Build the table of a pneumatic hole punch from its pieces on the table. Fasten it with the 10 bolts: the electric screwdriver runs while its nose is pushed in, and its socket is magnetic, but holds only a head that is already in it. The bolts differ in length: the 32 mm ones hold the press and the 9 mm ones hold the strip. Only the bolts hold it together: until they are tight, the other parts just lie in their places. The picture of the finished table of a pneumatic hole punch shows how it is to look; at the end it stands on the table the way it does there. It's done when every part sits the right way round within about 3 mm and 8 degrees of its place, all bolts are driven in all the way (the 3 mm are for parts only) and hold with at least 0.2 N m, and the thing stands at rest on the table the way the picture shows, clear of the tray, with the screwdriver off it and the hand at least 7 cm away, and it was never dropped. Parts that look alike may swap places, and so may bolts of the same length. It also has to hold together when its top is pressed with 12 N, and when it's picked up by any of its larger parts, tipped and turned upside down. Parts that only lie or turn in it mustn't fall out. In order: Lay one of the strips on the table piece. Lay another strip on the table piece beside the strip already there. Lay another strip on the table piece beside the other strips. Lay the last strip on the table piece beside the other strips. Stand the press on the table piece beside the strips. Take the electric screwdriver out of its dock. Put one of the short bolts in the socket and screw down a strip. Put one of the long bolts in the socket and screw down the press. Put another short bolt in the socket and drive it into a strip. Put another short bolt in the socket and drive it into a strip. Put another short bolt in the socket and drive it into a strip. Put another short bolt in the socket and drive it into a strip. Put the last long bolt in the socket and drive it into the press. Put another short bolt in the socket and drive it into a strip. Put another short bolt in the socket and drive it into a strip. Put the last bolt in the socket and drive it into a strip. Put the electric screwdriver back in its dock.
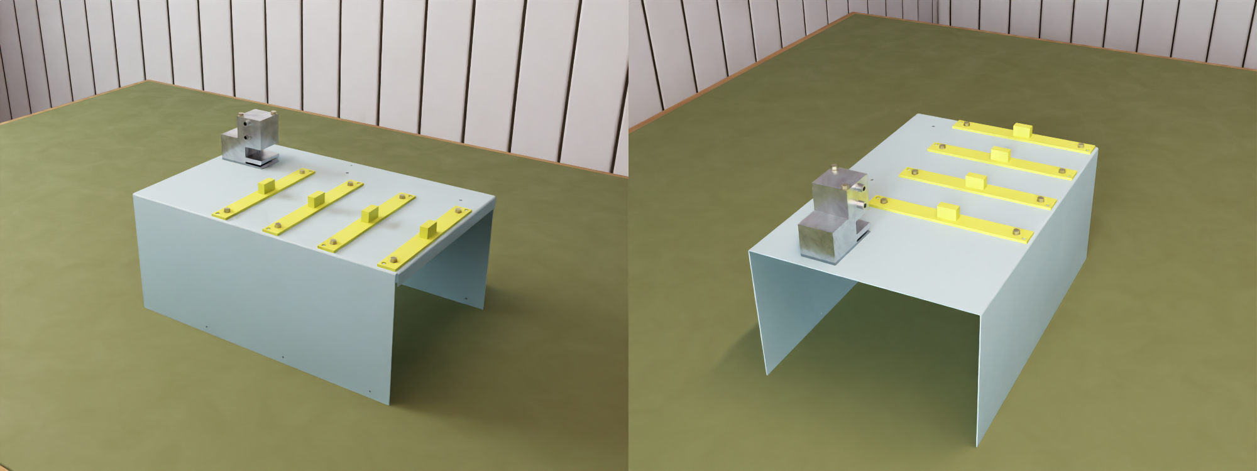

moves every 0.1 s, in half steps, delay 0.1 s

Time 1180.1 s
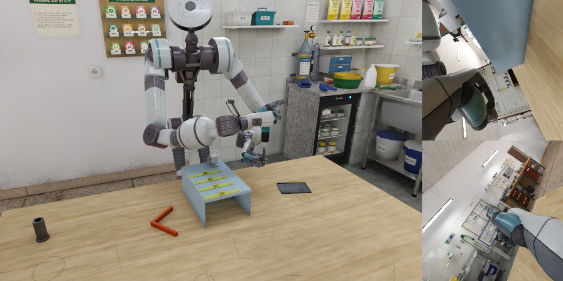C522 R573584562561495579579498439000t585617598i532551585m506551584e430626595 L561642545570512429569516571000t524450633i528434635m509446588e588636706

Li499496501m500500503
hold
R500494500
R500488500
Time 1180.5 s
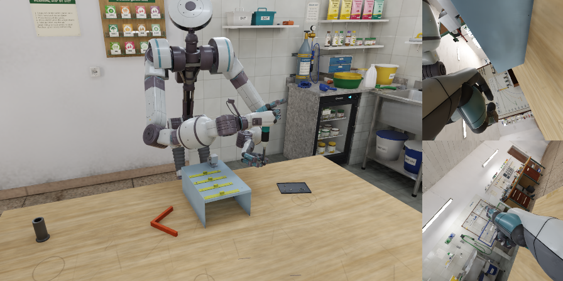C522 R573583562561495579579498439000t585617598i532551585m506551584e430626595 L561642545570512429569516571000t524456633i527428636m509446593e588636706

R498476500
R498466500
R494456500
R490452499e489480477
